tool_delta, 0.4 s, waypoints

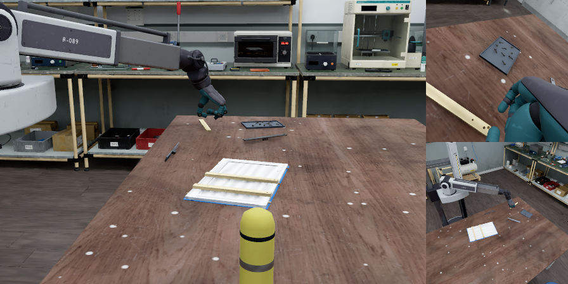R -12 361 1652, -22 97 10, 96 20 19, 10, tips 17 27 104, 18 68 105, 6 36 87, -8 32 78, -18 32 71. Base. Camera 1165, 0 26 97, 100 0 0

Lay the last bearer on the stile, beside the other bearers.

R534500511491493500499t500500500i499500500m500500499r500500500l501501500 B500500500
